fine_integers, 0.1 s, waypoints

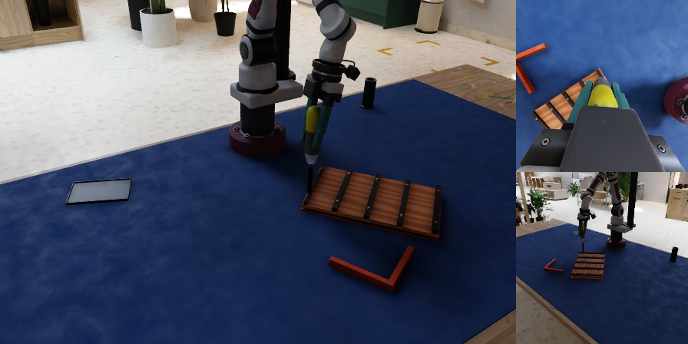R 331 -62 181, 2 -21 -98, -100 0 -2, 33. Camera 1036 -634 653, -72 45 -53, 52 85 1
33124,-6203,18137,21143,-21255,2444,3276

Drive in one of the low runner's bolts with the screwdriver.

32975,-6265,18943,21085,-21155,2330,2281
